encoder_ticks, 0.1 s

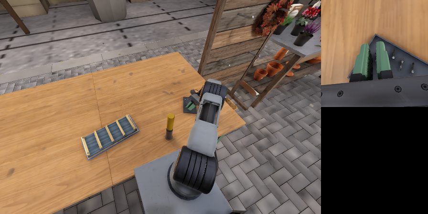R joints 45 77 56 26 93 24, 448 -266 33, -15 77 -62, 98 19 1, 10. Torso joints 514. Base. Camera 9 138 774, 56 -23 -79, -38 -92 0
2556,2925,2682,2347,3103,2322,10,514,0,0,2048

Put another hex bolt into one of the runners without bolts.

2561,2956,2630,2360,3165,2334,22,514,0,0,2048
